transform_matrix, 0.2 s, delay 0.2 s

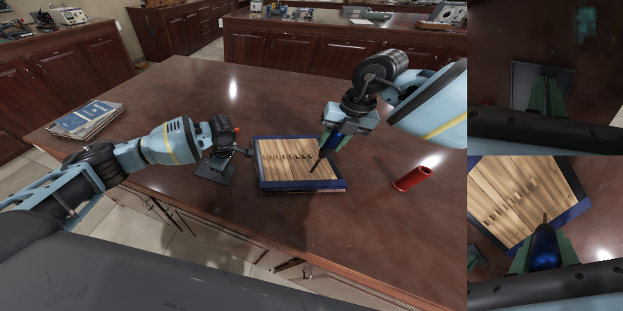R 581 -202 181, -1 1 -100, -17 -99 -1, 35. L 524 116 22, 1 0 -100, -97 22 -1, 6. Base. Head 12 50. Camera 200 15 519, 63 13 -76, 20 -98 0
right matrix: 0.985 -0.171 -0.007 0.581 -0.171 -0.985 0.007 -0.202 -0.008 -0.006 -1.000 0.181; gripper: 0.035
left matrix: -0.224 -0.974 0.006 0.524 -0.974 0.224 0.000 0.116 -0.002 -0.006 -1.000 0.022; gripper: 0.006
base: 0.000 0.000 0.000
head: 0.202 0.866

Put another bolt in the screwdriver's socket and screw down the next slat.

right matrix: 0.985 -0.171 -0.007 0.581 -0.171 -0.985 0.007 -0.203 -0.008 -0.006 -1.000 0.178; gripper: 0.025
left matrix: -0.224 -0.975 0.006 0.523 -0.975 0.224 0.000 0.167 -0.002 -0.006 -1.000 0.025; gripper: 0.004
